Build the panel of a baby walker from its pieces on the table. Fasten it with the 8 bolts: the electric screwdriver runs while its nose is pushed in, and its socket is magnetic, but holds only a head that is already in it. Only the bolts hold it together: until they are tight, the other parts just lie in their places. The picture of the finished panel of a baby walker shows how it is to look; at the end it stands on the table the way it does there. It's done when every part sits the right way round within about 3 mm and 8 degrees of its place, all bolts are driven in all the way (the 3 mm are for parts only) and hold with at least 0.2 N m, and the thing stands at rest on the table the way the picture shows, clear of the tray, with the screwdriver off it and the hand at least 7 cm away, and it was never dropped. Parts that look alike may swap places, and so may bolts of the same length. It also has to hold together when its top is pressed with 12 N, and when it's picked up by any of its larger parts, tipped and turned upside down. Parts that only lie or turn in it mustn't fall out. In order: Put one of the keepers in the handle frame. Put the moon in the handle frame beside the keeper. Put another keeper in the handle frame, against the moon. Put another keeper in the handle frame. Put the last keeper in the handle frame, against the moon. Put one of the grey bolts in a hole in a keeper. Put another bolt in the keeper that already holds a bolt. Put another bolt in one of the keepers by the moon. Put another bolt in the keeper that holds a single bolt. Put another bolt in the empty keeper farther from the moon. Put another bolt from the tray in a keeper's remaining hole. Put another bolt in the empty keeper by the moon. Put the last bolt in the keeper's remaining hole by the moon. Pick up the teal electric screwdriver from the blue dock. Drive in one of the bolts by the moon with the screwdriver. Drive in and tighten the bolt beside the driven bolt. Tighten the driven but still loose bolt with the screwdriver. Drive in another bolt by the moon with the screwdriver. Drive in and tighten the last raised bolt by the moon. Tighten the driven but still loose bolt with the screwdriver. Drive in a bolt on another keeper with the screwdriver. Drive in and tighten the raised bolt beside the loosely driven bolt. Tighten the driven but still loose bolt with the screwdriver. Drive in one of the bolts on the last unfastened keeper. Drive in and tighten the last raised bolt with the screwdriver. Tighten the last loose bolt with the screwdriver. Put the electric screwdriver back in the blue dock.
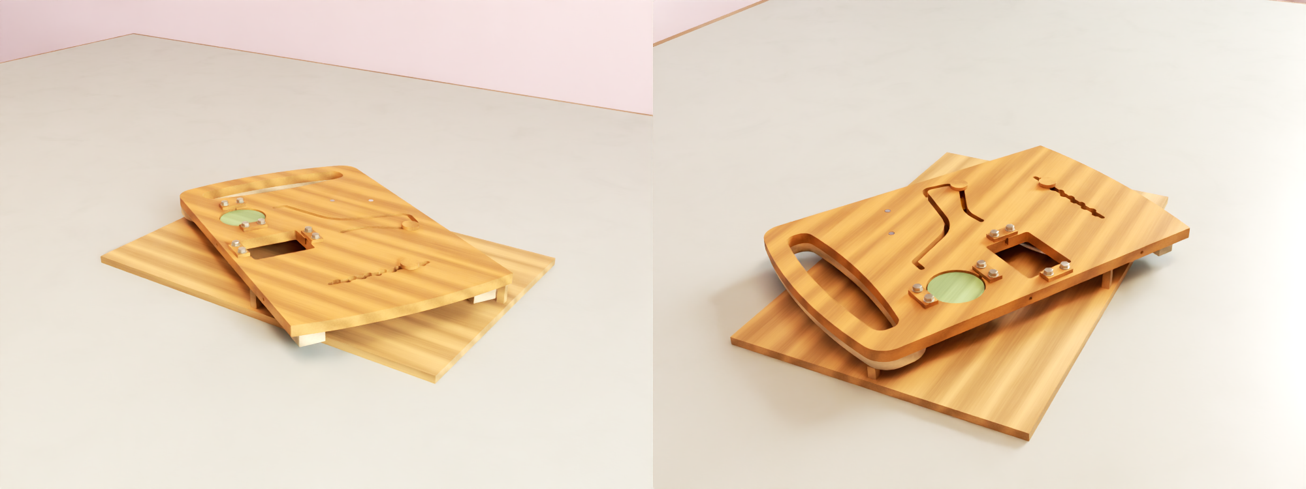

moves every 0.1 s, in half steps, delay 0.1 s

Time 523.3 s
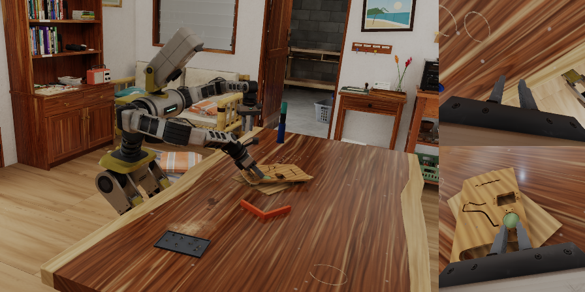C518 R554651638570569517525499403019e471593575 L541631732501600499405501469028e502589791

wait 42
R500502500500500500514
R500502500500500500508
hold
hold
R500496500
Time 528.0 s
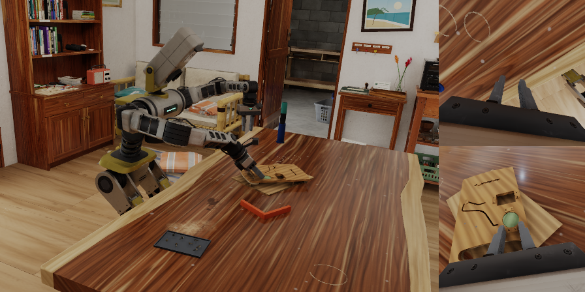C518 R554652638570569517524499403027e471593575 L541631732501600499405501469028e502589791

R500490500
R500478500
R498460501e497468499
R499446503
R499444503
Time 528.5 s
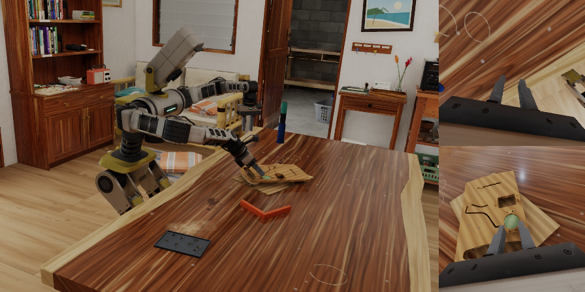C518 R554647638570569517524499403027e471589575 L541631732501600499405501469028e501588791

R501456502
R501468502
R500482500
hold
hold
